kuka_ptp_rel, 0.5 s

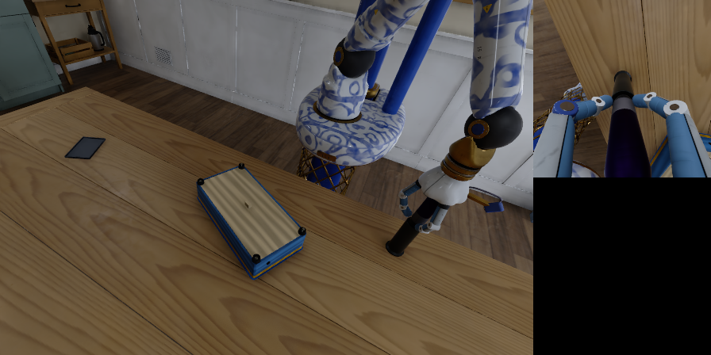R joints -48 30 1 117 -1 33 91, 332 302 132, 0 0 -100, 74 -67 0, 30, tips 0 -24 144, 22 13 145, -18 11 143. Torso joints 563. Base. Camera 854 129 577, -67 -30 -68, -48 87 9

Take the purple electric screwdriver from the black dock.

PTP_REL {A1 0.01, A2 -0.62, A3 -0.01, A4 0.18, A5 0.02, A6 0.41, A7 -0.03}
GRIP(9.8)
SET_thumb({thumb_x 0.0, thumb_y 18.1, thumb_z -7.3})
SET_index({index_x -22.4, index_y -13.5, index_z -13.5})
SET_middle({middle_x 22.1, middle_y -11.7, middle_z -11.3})
